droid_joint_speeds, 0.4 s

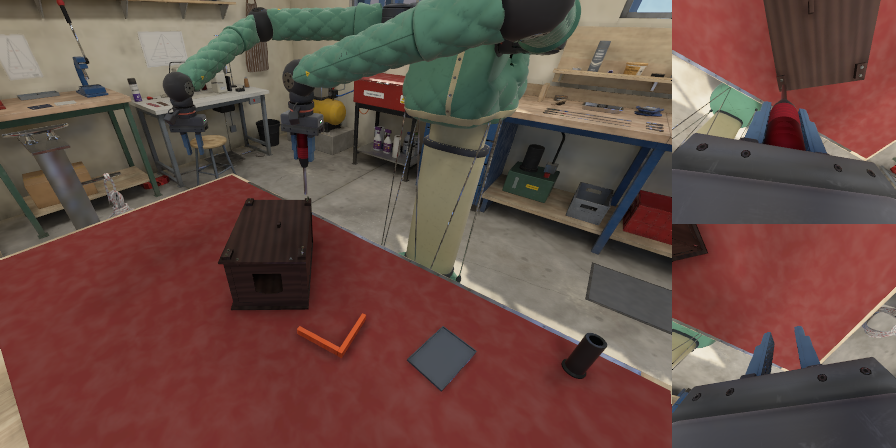R joints 93 65 -111 87 -88 72 -24, 800 -586 1042, 0 0 -100, 70 -71 0, 30. L joints 97 11 -109 100 94 -71 108, 675 -168 1097, 0 -1 -100, 34 -94 0, 36. Torso joints 865. Base. Camera 1266 454 1434, -63 -53 -56, -65 76 1

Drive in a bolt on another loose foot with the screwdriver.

[0.00, 0.00, 0.00, 0.00, 0.00, 0.00, 0.00, 0.73, 0.00, 0.01, 0.00, 0.02, -0.01, 0.00, 0.01, 1.00, 0.000, 0.000, 0.000, 0.000]
